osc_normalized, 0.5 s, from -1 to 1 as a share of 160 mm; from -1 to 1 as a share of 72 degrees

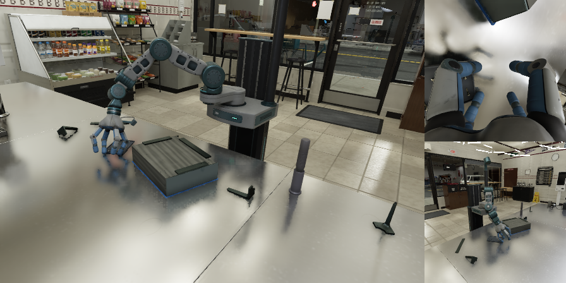R 690 -223 796, 44 26 -86, 89 -29 36, 83, tips 0 -50 157, 52 0 158, 0 52 157, -50 0 157. Base. Camera 1308 775 1358, -74 -53 -41, -60 80 5

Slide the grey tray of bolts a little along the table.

[-0.032, -0.017, 0.006, 0.000, 0.000, 0.000, -0.13, 0.000, -0.020, 0.005, 0.000, 0.000, 0.000, 0.000, 0.000, 0.000, -0.018, 0.000, -0.001, 0.000, 0.000, 0.000]
